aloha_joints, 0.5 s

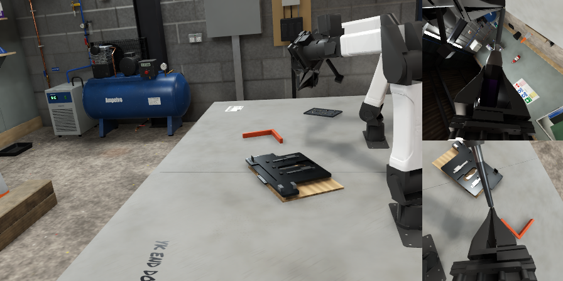R joints -20 -17 114 69 46 84, 328 -239 223, 40 59 -70, 92 -26 31, 2. L joints 62 3 96 1 106 34, 326 -147 319, 69 -71 -15, 56 65 -52, 31. Camera 276 1222 540, 25 -91 -32, -97 -23 -10
[1.076, 0.048, 1.668, 0.009, 1.843, 0.595, 0.41, -0.354, -0.290, 1.995, 1.198, 0.799, 1.464, 0.02]

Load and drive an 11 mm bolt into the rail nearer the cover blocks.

[1.075, 0.048, 1.668, 0.013, 1.843, 0.596, 0.28, -0.355, -0.290, 1.994, 1.206, 0.785, 1.461, 0.00]
